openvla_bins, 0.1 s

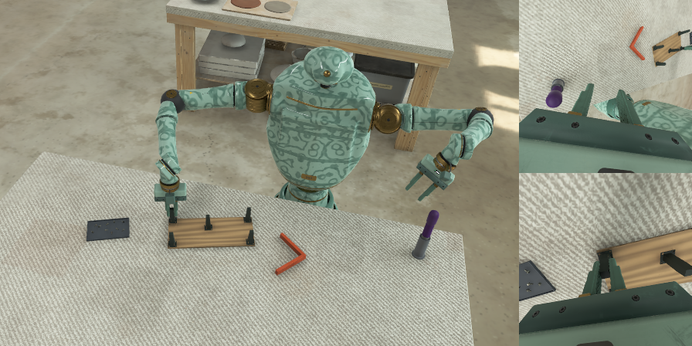R -319 144 1945, -4 79 61, 99 -3 11, 15. L 508 62 1740, -52 69 51, -75 -65 11, 42. Base. Camera 1441, 7 -76 -65

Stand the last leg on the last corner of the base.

128 129 129 128 128 128 0 128 128 128 128 128 128 97 128 128 128
